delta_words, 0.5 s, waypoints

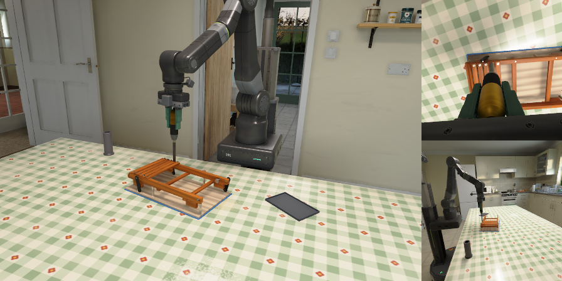R -127 292 1062, 0 100 0, 83 0 -55, 29. Base. Camera 504, 1 31 95, 100 -3 0

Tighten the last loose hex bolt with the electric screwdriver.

R right 2 up 11 near 2 tipaway 0 close 10 B500500500
